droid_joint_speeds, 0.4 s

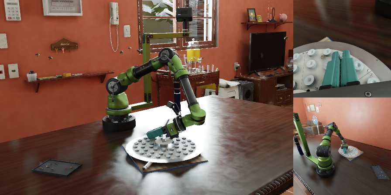R joints -30 59 -26 91 -48 113 -67, 300 -34 801, -71 -57 -40, -63 78 0, 6. Camera 1256 -786 1228, -77 60 -21, 62 79 -3

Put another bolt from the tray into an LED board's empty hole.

[0.00, 0.01, 0.00, -0.02, 0.00, 0.02, -0.01, 1.00]
